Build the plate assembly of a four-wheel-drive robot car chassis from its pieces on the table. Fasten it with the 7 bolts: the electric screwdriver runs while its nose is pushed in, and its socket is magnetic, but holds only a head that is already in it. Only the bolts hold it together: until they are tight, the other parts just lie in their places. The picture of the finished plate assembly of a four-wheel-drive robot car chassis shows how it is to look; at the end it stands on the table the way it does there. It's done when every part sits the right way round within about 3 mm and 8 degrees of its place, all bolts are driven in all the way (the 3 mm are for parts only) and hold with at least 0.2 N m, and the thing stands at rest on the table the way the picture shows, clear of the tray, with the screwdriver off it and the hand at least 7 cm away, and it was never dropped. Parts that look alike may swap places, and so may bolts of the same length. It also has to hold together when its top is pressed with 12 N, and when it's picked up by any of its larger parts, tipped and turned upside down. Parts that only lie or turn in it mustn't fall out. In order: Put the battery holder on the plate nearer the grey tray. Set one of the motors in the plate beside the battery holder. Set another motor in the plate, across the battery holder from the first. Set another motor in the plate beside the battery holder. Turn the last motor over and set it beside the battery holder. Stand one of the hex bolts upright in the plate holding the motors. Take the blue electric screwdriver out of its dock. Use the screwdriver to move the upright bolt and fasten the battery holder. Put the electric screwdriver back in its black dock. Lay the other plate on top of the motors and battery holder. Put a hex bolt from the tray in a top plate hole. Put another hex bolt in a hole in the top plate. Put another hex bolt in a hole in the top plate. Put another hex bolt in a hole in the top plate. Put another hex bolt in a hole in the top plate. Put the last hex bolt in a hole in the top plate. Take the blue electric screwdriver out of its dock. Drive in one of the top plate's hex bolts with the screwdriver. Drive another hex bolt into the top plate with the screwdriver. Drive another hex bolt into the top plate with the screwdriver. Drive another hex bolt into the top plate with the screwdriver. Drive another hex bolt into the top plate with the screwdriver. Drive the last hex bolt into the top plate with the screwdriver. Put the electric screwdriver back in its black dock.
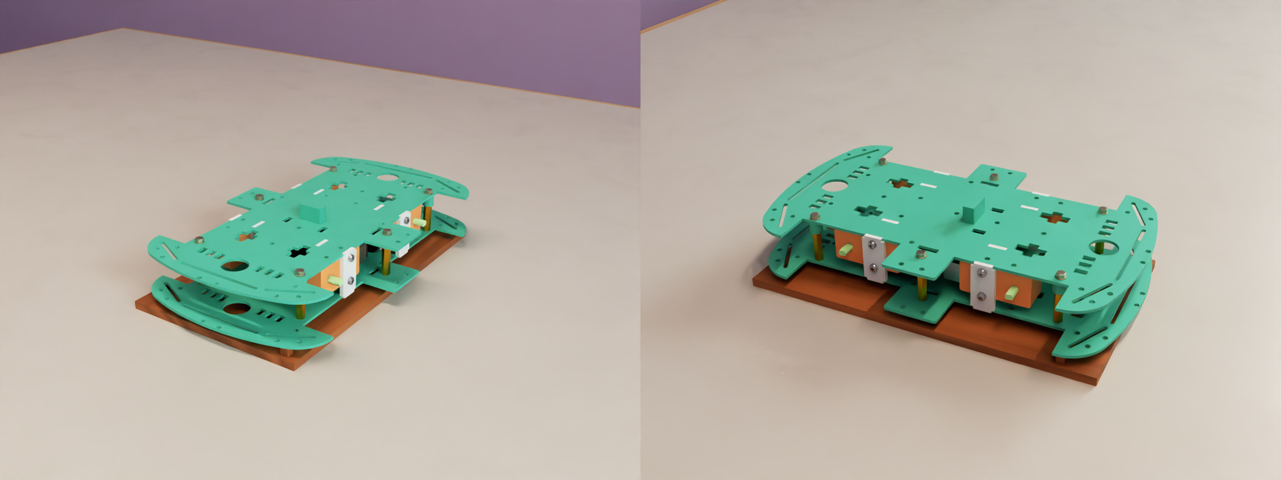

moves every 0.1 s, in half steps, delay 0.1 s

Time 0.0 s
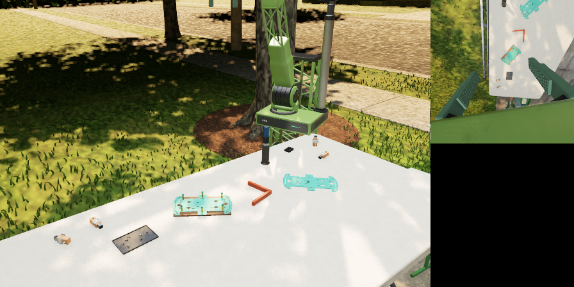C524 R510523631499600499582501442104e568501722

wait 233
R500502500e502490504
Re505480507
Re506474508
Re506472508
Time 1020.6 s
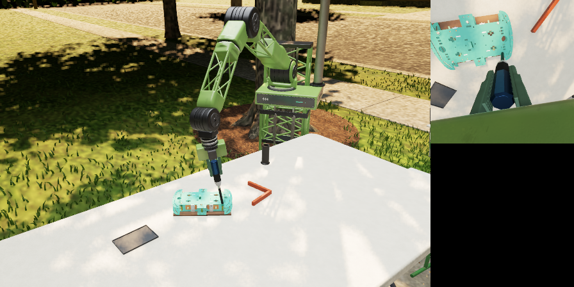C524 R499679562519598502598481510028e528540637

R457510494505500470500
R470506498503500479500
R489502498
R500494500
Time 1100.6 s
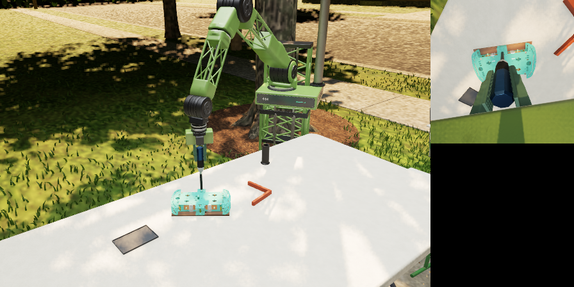C524 R483676588500600500600500510028e523524650

R500502500
R500504500
R500504500
R500504500
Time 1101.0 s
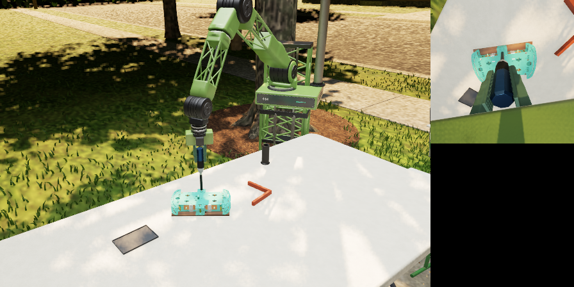C524 R483677588500600500600500510028e522524650

hold
R500506497
R497508495
R498508493
R503506497
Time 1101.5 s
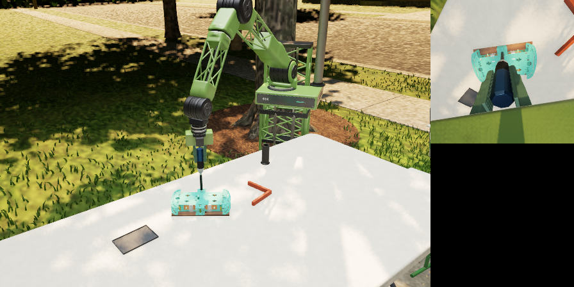C524 R483677587500600501600500510028e522526649

R506506500
R506506502
R505504504
R502504504
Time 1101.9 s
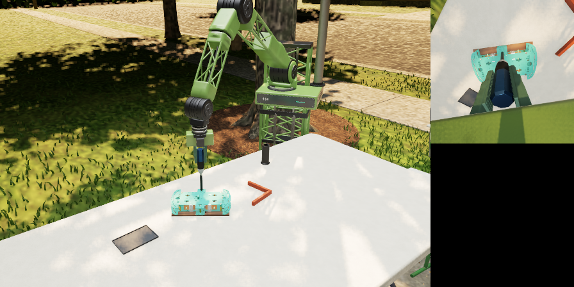C524 R483677588499600500600501510028e523525650

R499506504
R498506506
R496506505
R494506500
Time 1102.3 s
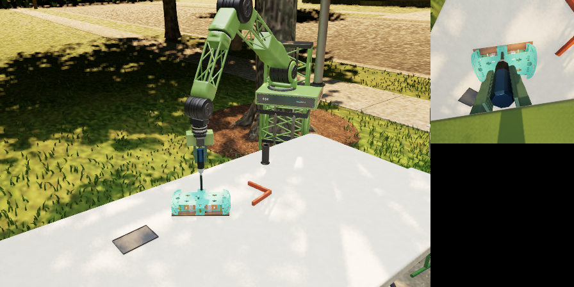C524 R483677588500600499600501510028e522525650

R496506499
R496506499
R497506497
R501508498
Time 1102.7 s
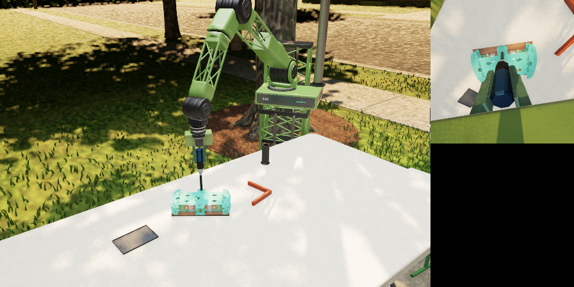C524 R483677588501600500600499510028e521526650

R503508500
hold
R500508500
hold
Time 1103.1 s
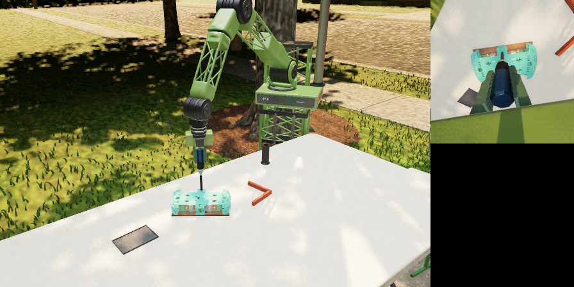C524 R483678588500600500600500510028e522525650

hold
R500508500
hold
hold
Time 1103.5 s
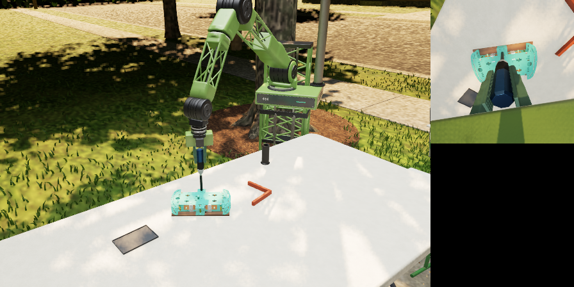C524 R483678588500600500600500510028e522526650

R500508500
hold
R500510500
hold
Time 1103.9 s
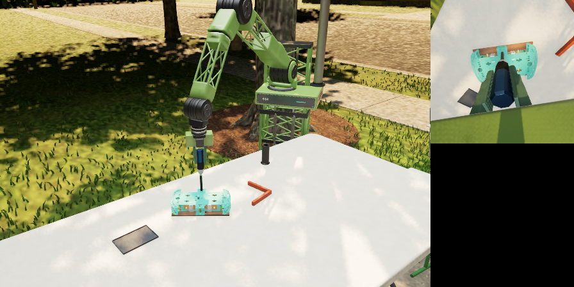C524 R483678588500600500600500510028e522526649

hold
hold
R500510500
hold
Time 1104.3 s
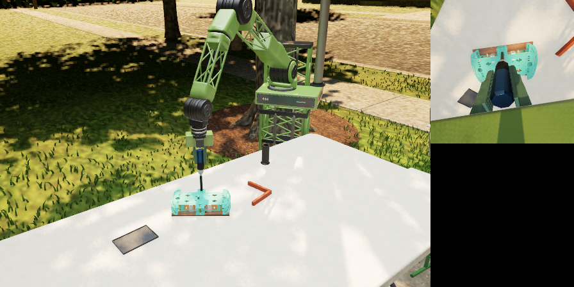C524 R483678588500600500600500510028e522526649

hold
hold
R500510500
hold
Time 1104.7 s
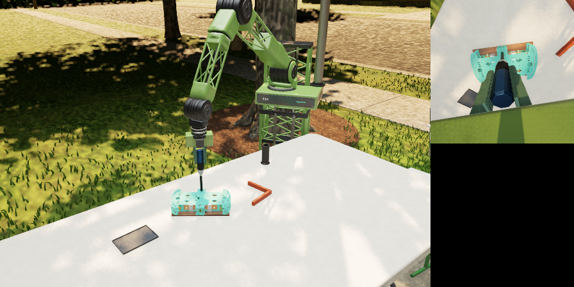C524 R483679588500600500600500510028e522526649

hold
hold
hold
hold
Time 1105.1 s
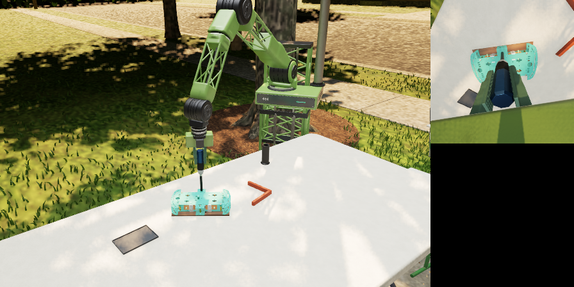C524 R483679588500600500600500510028e522526649

hold
hold
hold
hold
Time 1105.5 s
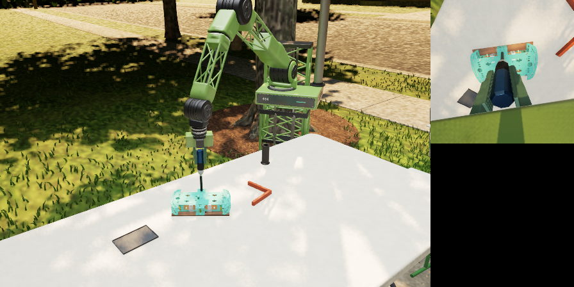C524 R483679588500600500600500510028e522526649

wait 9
R500506500
R500504500
R500502500
R500500500
hold
